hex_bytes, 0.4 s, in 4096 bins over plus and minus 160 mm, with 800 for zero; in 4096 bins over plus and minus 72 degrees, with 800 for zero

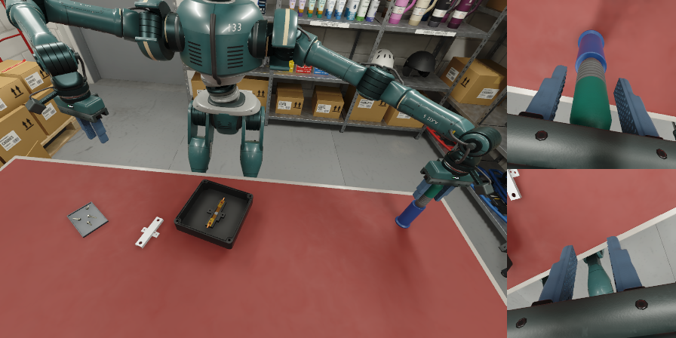R -418 420 524, 0 100 0, -94 -1 35, 33. L 554 526 436, 0 100 1, -100 0 8, 52. Base. Camera 677, 4 71 70, 100 -5 0

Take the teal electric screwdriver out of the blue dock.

800800800800800800B247F97FD805804806800E07800800800
